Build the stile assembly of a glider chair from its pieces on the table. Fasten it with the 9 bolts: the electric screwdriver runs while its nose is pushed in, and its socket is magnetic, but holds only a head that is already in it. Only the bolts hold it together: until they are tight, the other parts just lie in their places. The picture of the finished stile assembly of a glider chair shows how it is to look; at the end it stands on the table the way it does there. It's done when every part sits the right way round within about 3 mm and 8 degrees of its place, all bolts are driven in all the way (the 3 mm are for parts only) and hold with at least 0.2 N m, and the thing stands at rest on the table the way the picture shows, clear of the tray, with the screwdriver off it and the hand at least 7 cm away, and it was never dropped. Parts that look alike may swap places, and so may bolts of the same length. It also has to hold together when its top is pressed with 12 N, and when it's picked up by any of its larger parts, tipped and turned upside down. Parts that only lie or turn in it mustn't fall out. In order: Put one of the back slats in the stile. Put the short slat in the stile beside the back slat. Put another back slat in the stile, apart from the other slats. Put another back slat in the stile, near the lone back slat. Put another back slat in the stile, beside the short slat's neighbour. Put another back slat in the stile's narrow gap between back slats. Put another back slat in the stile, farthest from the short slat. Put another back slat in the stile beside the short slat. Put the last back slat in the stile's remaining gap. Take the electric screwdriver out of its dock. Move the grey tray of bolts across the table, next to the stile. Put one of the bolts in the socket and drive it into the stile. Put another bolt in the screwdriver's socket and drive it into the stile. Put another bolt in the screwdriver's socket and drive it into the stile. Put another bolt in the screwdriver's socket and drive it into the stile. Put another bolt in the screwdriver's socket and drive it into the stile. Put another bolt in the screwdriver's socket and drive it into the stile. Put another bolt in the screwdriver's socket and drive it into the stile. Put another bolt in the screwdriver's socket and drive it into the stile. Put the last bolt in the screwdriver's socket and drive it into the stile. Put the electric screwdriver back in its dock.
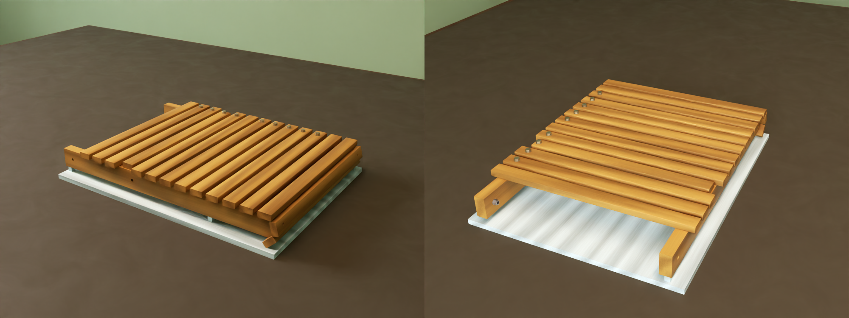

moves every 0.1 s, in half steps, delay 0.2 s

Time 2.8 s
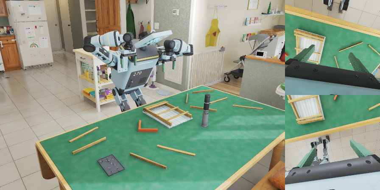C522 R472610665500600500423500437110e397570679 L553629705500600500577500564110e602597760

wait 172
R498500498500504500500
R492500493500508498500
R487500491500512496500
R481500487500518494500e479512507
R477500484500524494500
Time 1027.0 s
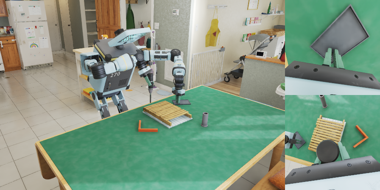C522 R515638641546586477456500410036e424604614 L575701699500600500562500421009e575611768

L498490502
L498486500
L500486500500500500503
L500490500
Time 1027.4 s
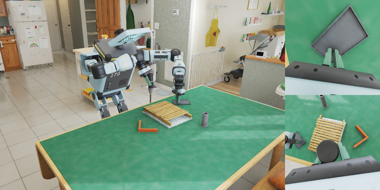C522 R515638640546586478456500410036e424604614 L575700699500600500562500421009e575610768

L500494500500500500522
L494496494
L487498489500500500524
L481502487
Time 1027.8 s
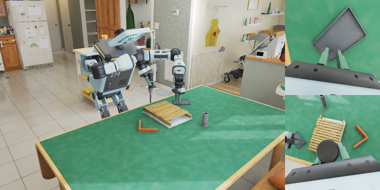C522 R515638641546586477456500410036e424604614 L575698699500600500562500421032e575609769

L483502489
L490502493
L496500498
hold
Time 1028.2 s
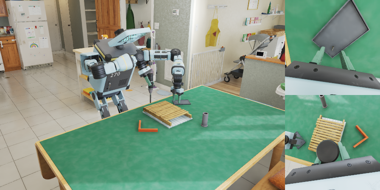C522 R515638640546586477456500410036e424604614 L572698696500600500562500421050e574610766

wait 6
L500500500
hold
hold
hold
hold
hold
L500500500498500500460
L500502500
hold
L500504500
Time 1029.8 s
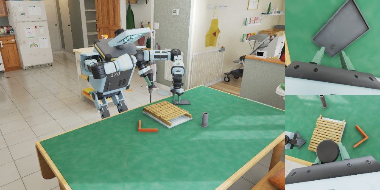C522 R515638640546586478456500410036e424604614 L571698696500600500562499421049e574610766

L500504500
L500504500
L500504500
L500504500
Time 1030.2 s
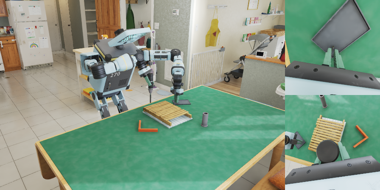C522 R515638640546586477456500410036e424604614 L571699696500600499562499421009e574610766

L500504500
L500504502
L500504502
L500506500
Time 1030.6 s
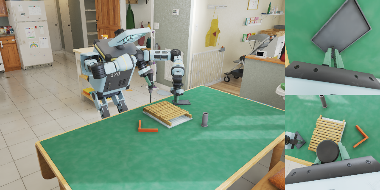C522 R515638640546586477456500410036e424604614 L571700696500600499562499421009e574611766

L500506500
L500504500
L500504502
L500504500
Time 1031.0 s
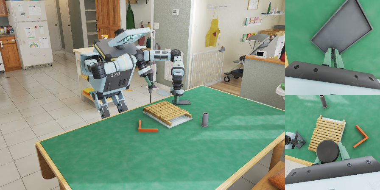C522 R515638640546586478456500410036e424604614 L571701696500600499562499421009e574611765

L500504500
L500500500
hold
hold
hold
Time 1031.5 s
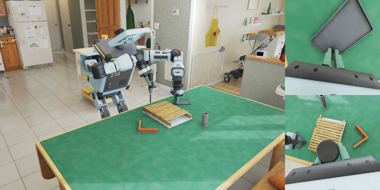C522 R515638641546586477456500410036e424604614 L571701696500600499562499421009e574611765

hold
hold
L500500500500500500490
hold
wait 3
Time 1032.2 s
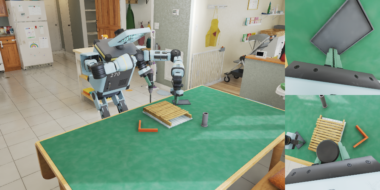C522 R515638641546586477456500410036e424604614 L572701696500600499562499421001e574611765

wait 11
L498494500
L498488500
L498474500500502502500
L496462498500504502500
L489450483496516506500
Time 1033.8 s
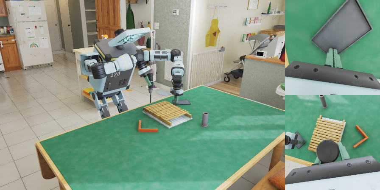C522 R515638640546586478456500410036e424604614 L571700696500600499562499421001e574611766

L478446468491532509500
L463444453483550515500
R498496498 L450444442477564518500
R498492494 L445442434471572518500
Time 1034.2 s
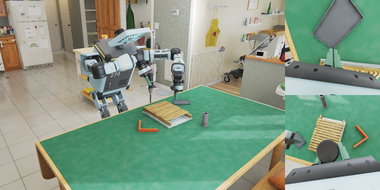C522 R515638640546586477456500410036e424604614 L567687690492599493542497409001e574607767

R499490490 L443438432465576517500e497496480
R497486488 L443442432461576515500
R495484484 L443446432457574511500
R493484479 L441458432451572508500
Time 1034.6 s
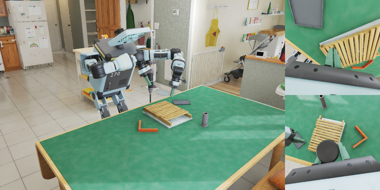C522 R515636639546586477456500410036e424603614 L556676677475595480497479402001e574607764

R494476473 L443462428447570506500
R490474471 L443472428444568502500
R488472469 L441478428440566500500
R489468465 L439482427434562499500
